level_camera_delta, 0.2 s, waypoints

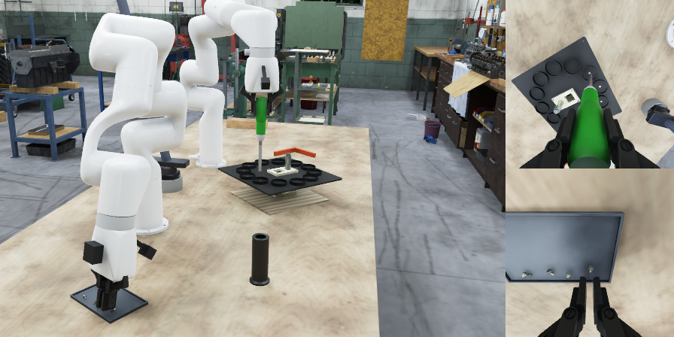R -287 552 895, -13 98 -16, 77 0 -64, 8. L 31 269 1516, 1 100 -2, -100 0 -10, 34. Camera 596, 1 29 96, 100 -2 0

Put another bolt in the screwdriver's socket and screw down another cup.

R499503500500500500501 L500499500500500500466
